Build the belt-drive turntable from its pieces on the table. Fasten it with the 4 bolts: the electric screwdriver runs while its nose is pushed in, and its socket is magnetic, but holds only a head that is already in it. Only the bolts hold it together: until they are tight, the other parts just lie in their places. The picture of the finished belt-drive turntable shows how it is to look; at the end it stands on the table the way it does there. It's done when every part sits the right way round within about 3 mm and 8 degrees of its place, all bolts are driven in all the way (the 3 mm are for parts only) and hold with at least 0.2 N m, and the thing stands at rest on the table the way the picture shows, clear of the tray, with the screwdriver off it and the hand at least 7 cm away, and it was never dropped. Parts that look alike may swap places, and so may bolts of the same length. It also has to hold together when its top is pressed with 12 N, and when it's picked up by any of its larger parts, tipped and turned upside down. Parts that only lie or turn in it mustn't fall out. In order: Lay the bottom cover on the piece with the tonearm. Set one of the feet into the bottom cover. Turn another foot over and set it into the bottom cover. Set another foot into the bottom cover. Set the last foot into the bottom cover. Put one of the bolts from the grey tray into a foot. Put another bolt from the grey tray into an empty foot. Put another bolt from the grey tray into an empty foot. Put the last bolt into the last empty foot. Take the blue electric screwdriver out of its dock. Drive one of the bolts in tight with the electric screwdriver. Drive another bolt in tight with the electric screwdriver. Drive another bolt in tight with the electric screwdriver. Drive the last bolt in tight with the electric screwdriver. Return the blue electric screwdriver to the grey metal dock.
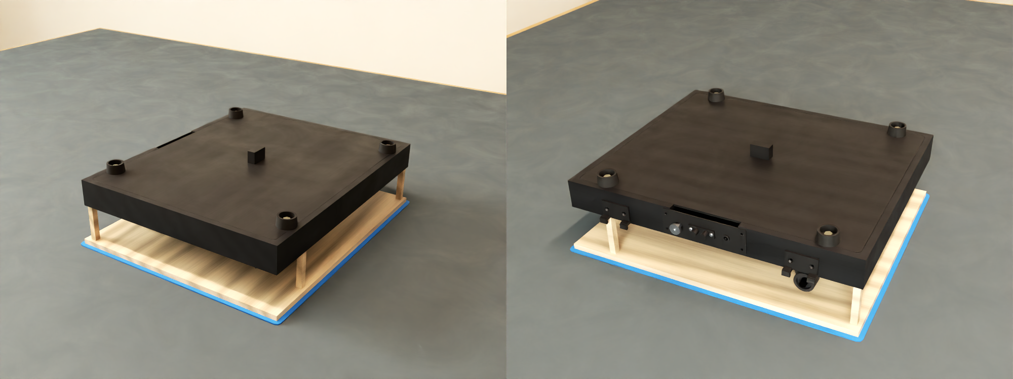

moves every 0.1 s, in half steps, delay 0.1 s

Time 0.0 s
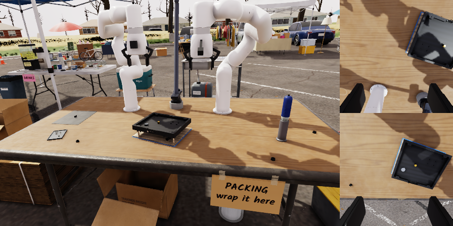C521 R457538532499600500598501482089e407490625 L537542505501600500402501518089e620500568

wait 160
R498500501500500500460 L501502498500500500460
R491504505500500500460 L507506494500500500460
R478508510500504500460 L517512485500500500460
R458514520500510500460 L531522468500498500460
R437520528500518500460 L543534454500496500460
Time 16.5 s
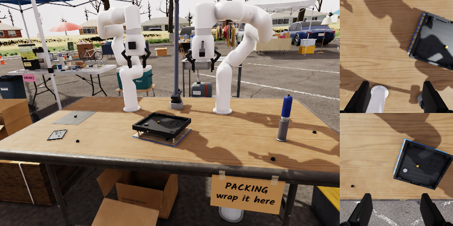C521 R452540535499600500598501479062e404491628 L540545502501600500401501517067e621500568

R420528533500534500464 L556544447500496500461
R411534538500548500500 L562548441500494500500
R405536539500560500500 L569552435500492500500e521516492
R411536538500564500500 L567554435498492501500
R413536537500568500500 L567556435498492501500
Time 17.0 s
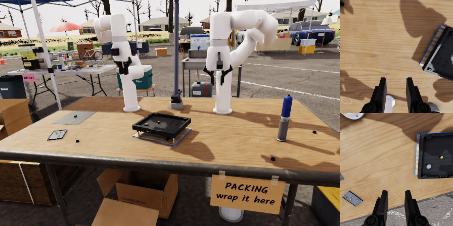C521 R429549544500600500578500438026e398499646 L557558486501600501401501511028e625504567

R419536536501566502500 L562554439498494501500
R413540537501568502500 L563558436500492500500
R412538535500566500500 L564558438500492500500
R412536535500566500500 L560556441498492501500
R415536537501566502500 L564558438498492501500
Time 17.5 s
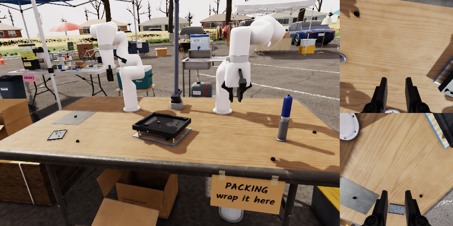C521 R406559554500600500527500404026e404505660 L574573469500600501400500504028e627507561

R413538537500568500500 L562560439498492499500
R414536533500566500500 L558560442498492499500
R418536534500566500500 L556562442498492501500
R422538534501564502500 L558566442498492501500
R421542535501564502500 L557566444498492499500
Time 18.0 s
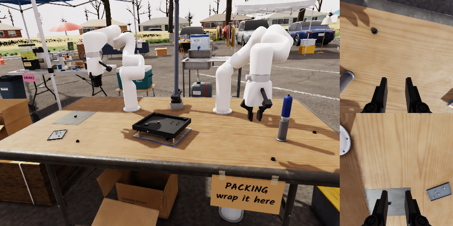C521 R383569564500600500465500406026e416506665 L591591453500600501400500497028e630515551

R419544536501566502500 L556568447498492499500
R417544536501566502500 L550572448498494501500
R414542535501564502500 L541578455498496501500
R415546537501566502500 L529580469
R414546535499568502500 L516572483
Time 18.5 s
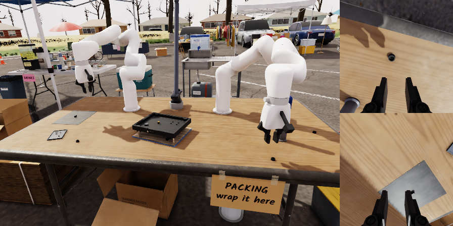C521 R361581574501600501417501444026e423500657 L603611442500600501400500492028e632528542

R420546533499566502500 L502550493
R419548531499566502500 L498530499
R421554531501564502500 L498514501
R421560531501560502500
R423566530499548502500
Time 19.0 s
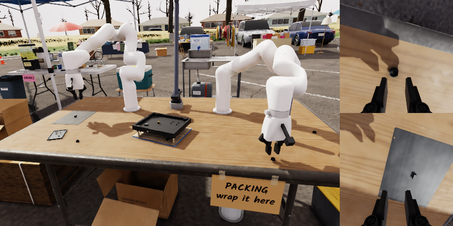C521 R340596582501600501400501501026e419491638 L603619441500600500400500492028e633531540

R431572528499532502500 L502498499
R453574517499516502500
R473570508501506502500
R486552502
R494532500
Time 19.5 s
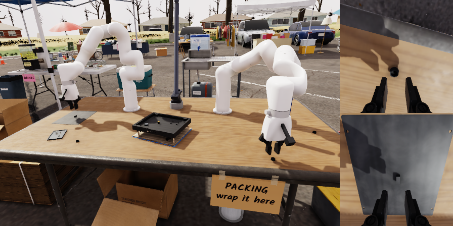C521 R329613587502600501402502518026e409490609 L604619441500600500400500492028e633531540

R498514499
L500500500
R499500498499500502500
hold
hold
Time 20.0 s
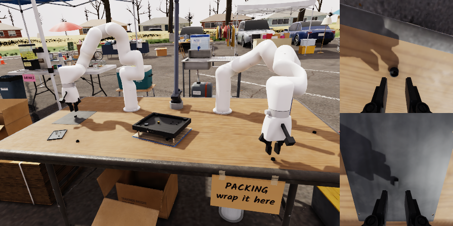C521 R329615587500600500402500518026e409490607 L604619441500600500400500492028e633531540

hold
hold
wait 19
R500506500
R499518498
R499528498
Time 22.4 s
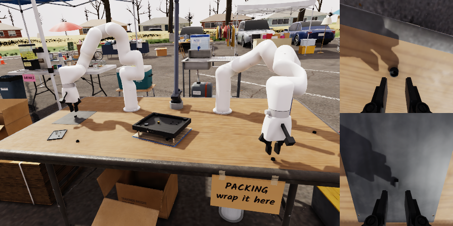C521 R329617587500600500402500518026e408491605 L604619441500600500400500492028e633531540

R499536498
R501536498e486516450
R501530498
R500520500
R499512502
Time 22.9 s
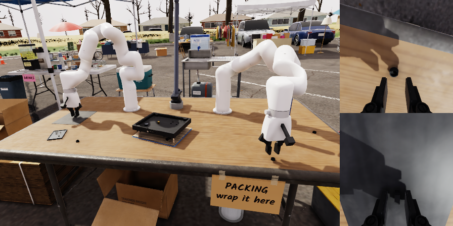C521 R329625586501600500402501518026e405494594 L604619441500600500400500492028e633531540

R500508500
hold
hold
R500498500500502500474
hold
hold
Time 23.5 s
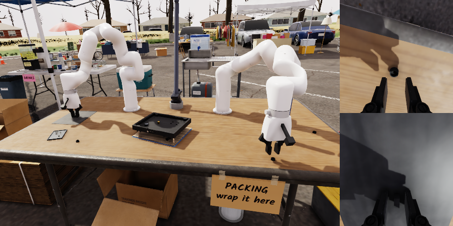C521 R329626586500600500402500518026e404494593 L604619441500600500400500492028e633531540

hold
hold
hold
hold
hold
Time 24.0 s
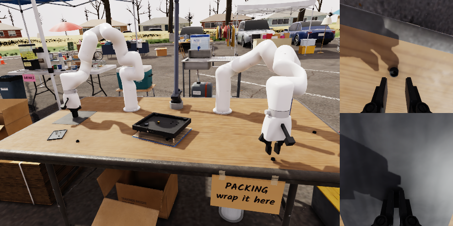C521 R329626586500600500402500518007e404494593 L604619441500600500400500492028e633531540

hold
hold
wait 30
R500498500
R500490500
R499476498
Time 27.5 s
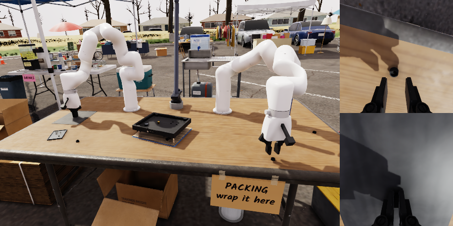C521 R329625586500600500402500518007e405494594 L604619441500600500400500492028e633531540

R507454494500498500500
R520440488
R543442482499496498500e527478648
R564450476499492498500
R576450468500486500500
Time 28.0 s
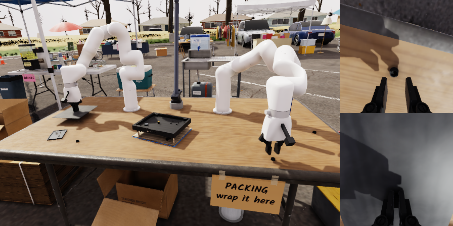C521 R338611582500600499401500515007e412489624 L604619441500600500400500492028e633531540

R583454464502482499500
R590460460502478499500
R596466456499476498500 L500500500
R600472455499474498500
R598476456501474498500
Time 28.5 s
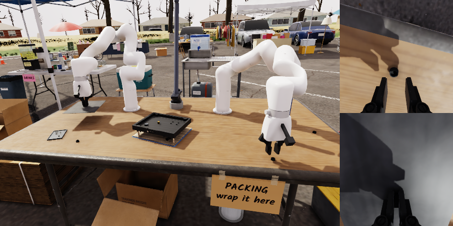C521 R361601572499600499400499495007e421495647 L604619441500600500400500492028e633531540

R599478453501474498500
R595478454501474498500
R595480452499474498500
R595484452499474498500
R600484451499474498500
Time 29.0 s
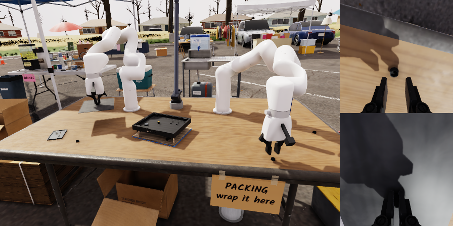C521 R387596559499600500404499471007e420499654 L604619441500600500400500492028e633531540

R599484453499476498500
R601482453499474498500
R601482455499474498500
R600486457499474498500
R600492455501474498500
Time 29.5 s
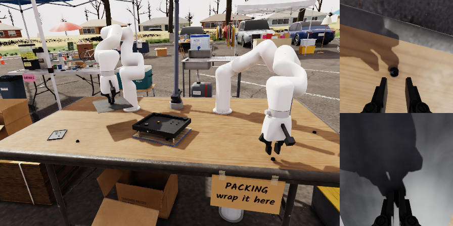C521 R413592548499600500414499450007e413496649 L604619441500600500400500492028e633531540

R599494453502474499500
R598496451500474500500
R598496451499474498500
R598496449499474498500
R596498450499476498500
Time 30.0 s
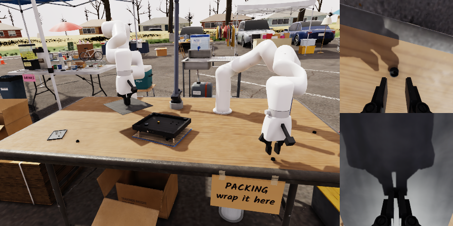C521 R439590535499600501428499430007e415490630 L604619441500600500400500492028e633531540

R599500453499476498500
R601504453499474498500
R601508453498474499500
R601514455500478500500
R598516456500480500500
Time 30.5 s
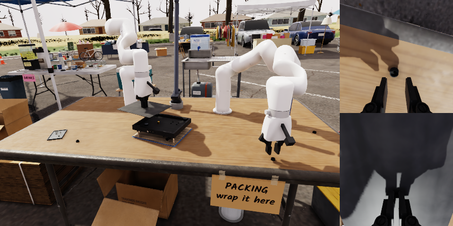C521 R467592522499600501446500416007e425489610 L604619441500600500400500492028e633531540

R590526460499484498500
R579536465498490499500
R561546472
R535554484
R508550491
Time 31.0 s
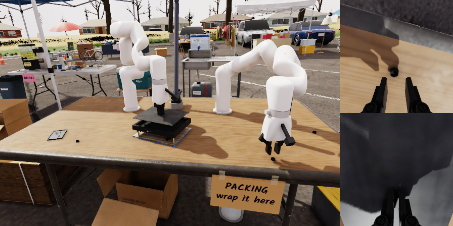C521 R485602514499600500453500412007e436493595 L604619441500600500400500492028e633531540

R501540498
R499520498
R498508501500500500500
hold
hold
hold
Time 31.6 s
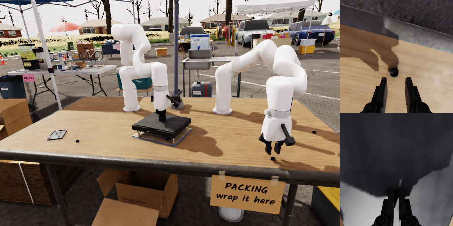C521 R485608514499600500453500412007e438494592 L604619441500600500400500492028e633531540

hold
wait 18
R499500502502500499500
R497502505504500501500
R499504502
R500504500502502501500
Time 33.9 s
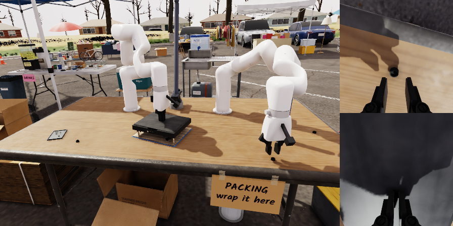C521 R485608514499600502453501412007e438494592 L604619441500600500400500492028e633531540

R498504499
R495504497
R495504497501500502500
R497502497499500502500
R499502498
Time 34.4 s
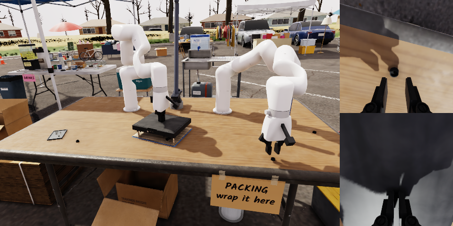C521 R484609514498600502453501412007e438495591 L604619441500600500400500492028e633531540

R499502498498500501500
R501502498
R503502497
R507504496
R507504496498500499500
hold
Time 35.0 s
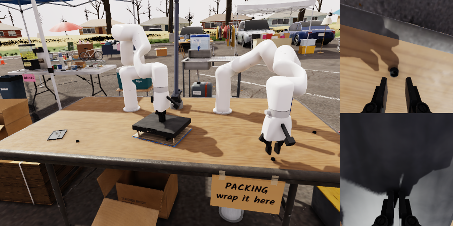C521 R485609513498600501453500412007e438495591 L604619441500600500400500492028e633531540

hold
R504504499497500497500
hold
R502502501
R501502502
hold
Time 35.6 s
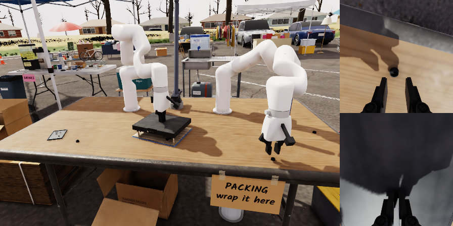C521 R485609514499600500453500412007e438494591 L604619441500600500400500492028e633531540

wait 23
R501502502500500500515
hold
hold
hold
hold
